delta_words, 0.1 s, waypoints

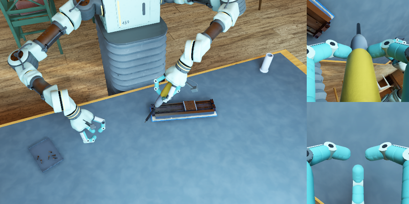R -243 920 668, 41 91 3, -86 40 -32, 25, tips 0 -21 133, 17 10 133, -17 10 133. L 37 795 768, -48 86 -18, 3 -19 -98, 24, tips 0 23 132, 17 -9 132, -16 -8 132. Base. Camera 986, 0 73 68, 100 0 0

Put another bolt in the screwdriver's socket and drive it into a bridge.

R left 77 up 3 near 22 tipaway 10 cw 31 tipleft 9 open 16t500491499i508504500m492504500 L left 3 up 9 away 23 tipnear 10 cw 16 tipright 15 close 15t501484489i480513482m516509488 B500500500
